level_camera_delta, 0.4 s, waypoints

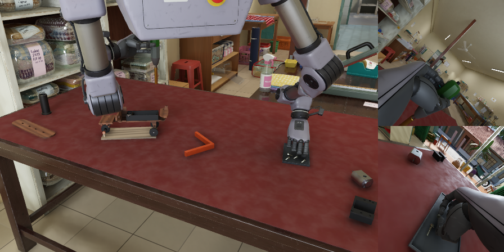R 423 631 1063, 0 100 0, -23 0 -97, 0, tips 15 38 108, 22 56 109, 5 43 75, -11 40 66, -27 38 60. L -137 232 1230, 100 3 -8, -8 22 -97, 25, tips 16 -25 125, 22 -65 126, 5 -65 125, -12 -65 121, -31 -59 109. Base. Camera 1391, 0 43 90, 100 1 0

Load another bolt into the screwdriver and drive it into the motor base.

R499502500500501500501t500501500i500495500m500500500r500500501l500500500 L499499500500500500485t504465487i499520493m500509497r499503499l498500500 B500500500
